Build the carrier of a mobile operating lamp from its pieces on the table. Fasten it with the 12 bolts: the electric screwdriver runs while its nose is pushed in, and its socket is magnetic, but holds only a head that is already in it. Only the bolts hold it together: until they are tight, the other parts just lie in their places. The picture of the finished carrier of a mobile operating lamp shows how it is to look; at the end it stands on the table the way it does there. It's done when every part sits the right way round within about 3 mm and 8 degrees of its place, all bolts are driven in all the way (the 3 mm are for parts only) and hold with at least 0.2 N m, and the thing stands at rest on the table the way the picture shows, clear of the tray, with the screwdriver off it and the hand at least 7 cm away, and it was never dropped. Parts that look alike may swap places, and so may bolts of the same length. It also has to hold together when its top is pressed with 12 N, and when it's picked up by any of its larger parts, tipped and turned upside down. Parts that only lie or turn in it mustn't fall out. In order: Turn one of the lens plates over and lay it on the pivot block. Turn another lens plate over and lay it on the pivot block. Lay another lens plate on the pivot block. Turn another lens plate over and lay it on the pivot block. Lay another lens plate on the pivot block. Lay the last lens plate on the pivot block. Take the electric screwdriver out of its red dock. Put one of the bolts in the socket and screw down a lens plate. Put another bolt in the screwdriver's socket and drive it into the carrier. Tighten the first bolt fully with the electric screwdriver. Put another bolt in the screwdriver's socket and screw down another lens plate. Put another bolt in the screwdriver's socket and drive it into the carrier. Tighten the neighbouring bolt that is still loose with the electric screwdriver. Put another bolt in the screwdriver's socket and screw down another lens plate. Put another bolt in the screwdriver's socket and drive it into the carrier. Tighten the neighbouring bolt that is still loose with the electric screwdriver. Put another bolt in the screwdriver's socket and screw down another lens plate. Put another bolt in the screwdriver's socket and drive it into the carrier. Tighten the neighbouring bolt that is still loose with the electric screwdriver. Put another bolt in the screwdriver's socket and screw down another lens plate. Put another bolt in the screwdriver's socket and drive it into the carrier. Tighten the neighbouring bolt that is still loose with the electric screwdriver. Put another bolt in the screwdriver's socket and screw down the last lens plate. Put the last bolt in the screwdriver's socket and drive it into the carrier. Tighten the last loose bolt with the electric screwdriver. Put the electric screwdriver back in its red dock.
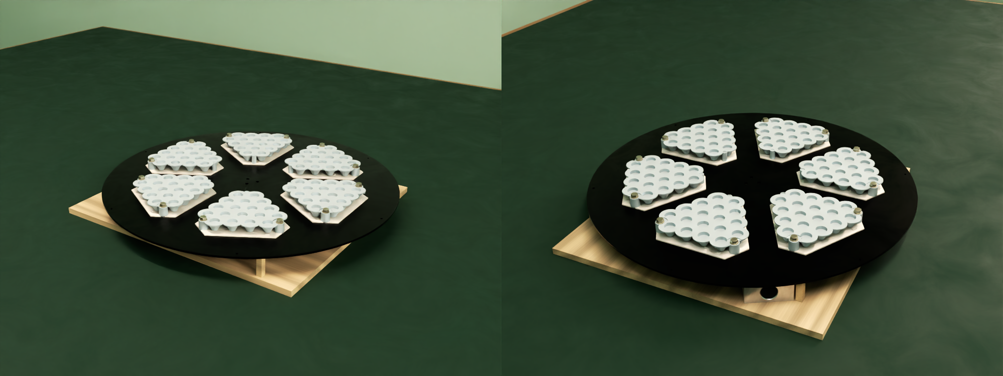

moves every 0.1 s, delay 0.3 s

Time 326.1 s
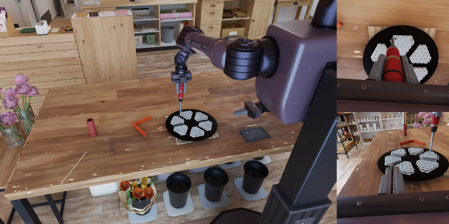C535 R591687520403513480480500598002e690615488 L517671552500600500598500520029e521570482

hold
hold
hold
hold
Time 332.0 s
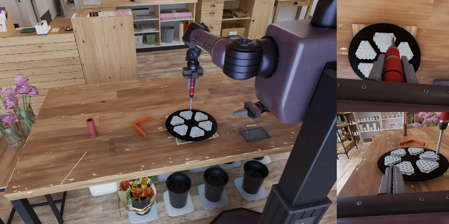C535 R591687520403513480480500598002e691615488 L533666555500600500598500520029e528568485

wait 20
L501502498
L502505499
L501506499
L500504499
L501502498
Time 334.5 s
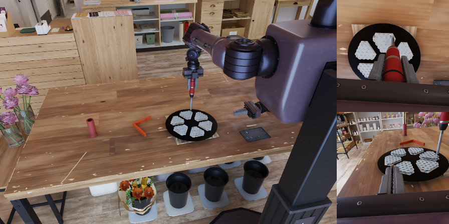C535 R591687520403513480480500598002e691615487 L534667556500600500598500520029e528568486

L501500497
L501500497
L500500498
L500502498
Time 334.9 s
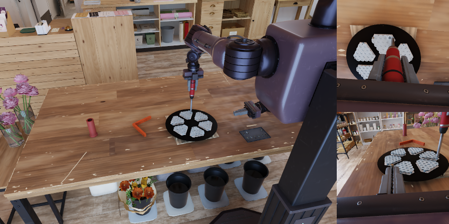C535 R591687520403513480480500598002e691615487 L534669556500600500598500520029e530570486

L500504497
L500505498
L500505498
L501505498
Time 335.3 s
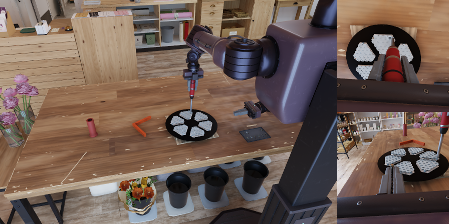C535 R591687520403513480480500598002e691615487 L534670556500600500598500521029e531571486

hold
hold
hold
hold
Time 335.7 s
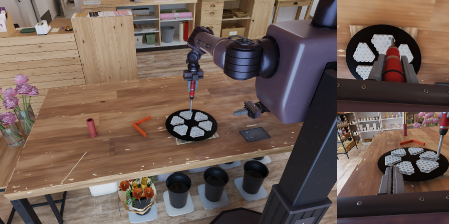C535 R591687520403513480480500598002e690615488 L534671556499600499598501521029e533572487

hold
hold
hold
L500502498
